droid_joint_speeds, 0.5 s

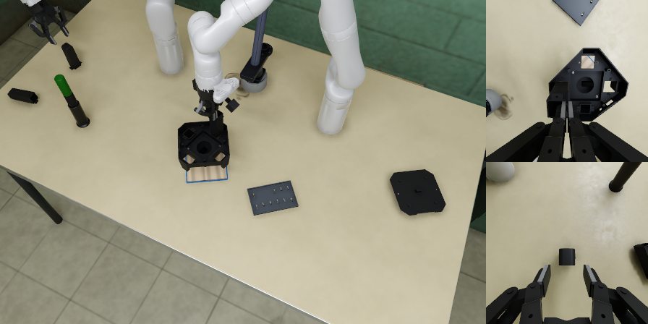R joints -65 40 17 88 -20 78 -13, 218 -703 899, 9 42 -90, 98 -21 0, 50. L joints 49 21 3 97 -2 63 -122, 347 18 984, -1 0 -100, 97 -24 -1, 1. Camera 1017 433 1987, -47 -22 -85, -43 90 1

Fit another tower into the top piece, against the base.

[0.00, 0.00, 0.00, 0.00, 0.00, 0.00, 0.00, 0.41, 0.00, 0.06, 0.00, 0.08, 0.00, -0.14, 0.00, 0.99]
